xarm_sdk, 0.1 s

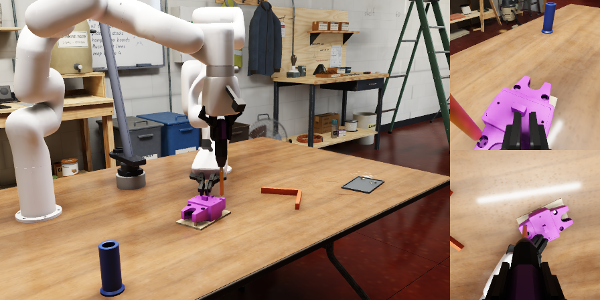R 418 71 245, 0 0 -100, -17 -99 0, 32. L 370 47 77, 57 -69 -45, -77 -64 -1, 8. Camera 1303 -649 472, -75 62 -24, 64 77 -2
right.set_servo_cartesian([417.8, 70.9, 245.0, 179.7, 0.0, -9.6])
right.set_gripper_position(305)
left.set_servo_cartesian([370.1, 47.2, 77.2, -179.3, -63.4, -51.0])
left.set_gripper_position(77)

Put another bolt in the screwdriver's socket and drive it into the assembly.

right.set_servo_cartesian([417.9, 71.0, 246.1, 179.8, 0.1, -9.6])
right.set_gripper_position(0)
left.set_servo_cartesian([366.9, 49.0, 68.5, -180.1, -62.1, -50.3])
left.set_gripper_position(86)
